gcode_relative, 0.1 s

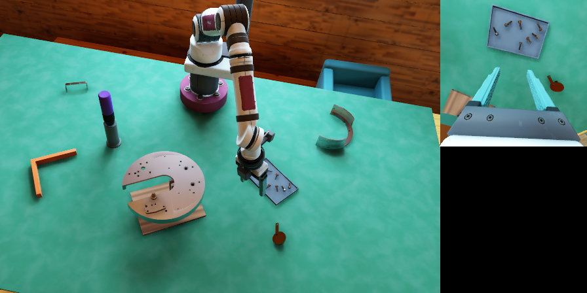R 391 222 66, -13 15 -98, 55 84 5, 60. Camera 1067 175 1042, -63 -6 -77, -18 98 7

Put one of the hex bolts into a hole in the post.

G91 G1 X-2.2 Y3.1 Z-8.4 A0.2 B0.1 C-0.3 S59.9
